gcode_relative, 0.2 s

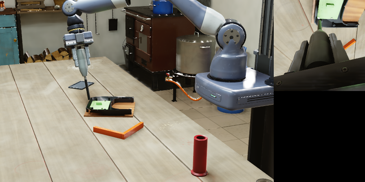R 606 -211 193, -5 38 -93, -100 0 5, 37. Base. Camera 999 1424 604, -34 -89 -30, -93 36 -1

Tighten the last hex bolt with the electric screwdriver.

G91 G1 X0.5 Y1.1 Z-9.6 A0.0 B0.0 C0.0 S27.3
